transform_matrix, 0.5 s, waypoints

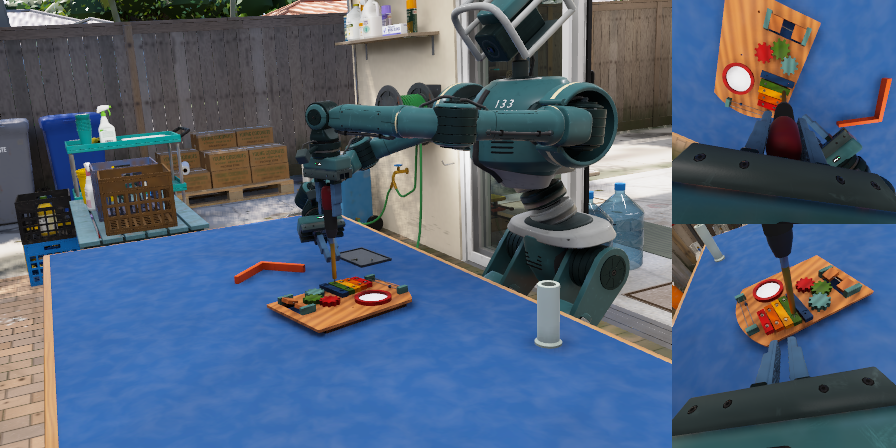R 504 -105 69, 7 82 -56, 100 -9 0, 12. L 535 -22 201, 0 0 -100, 34 -94 0, 34. Base. Camera 1083 1354 520, -37 -90 -23, -92 39 -7
right matrix: 0.051 0.996 0.070 0.504 0.558 -0.086 0.825 -0.105 0.828 -0.003 -0.561 0.069; gripper: 0.012
left matrix: 0.940 0.340 0.002 0.535 0.340 -0.940 -0.002 -0.022 0.001 0.003 -1.000 0.201; gripper: 0.034
base: 0.000 0.000 0.000

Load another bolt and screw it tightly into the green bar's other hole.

right matrix: 0.051 0.996 0.070 0.504 0.559 -0.086 0.825 -0.105 0.828 -0.003 -0.561 0.069
left matrix: 0.940 0.340 0.002 0.536 0.340 -0.940 -0.002 -0.022 0.001 0.003 -1.000 0.197; gripper: 0.000
